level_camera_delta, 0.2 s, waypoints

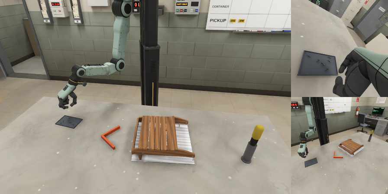R -535 703 1009, 0 100 0, -77 0 -64, 3, tips 22 40 129, 24 72 131, 8 52 89, -14 48 80. Base. Camera 768, -1 53 85, 100 1 0

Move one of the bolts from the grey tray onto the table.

R491499508500502500499t500500500i500500500m500500500r500500500 B500500539
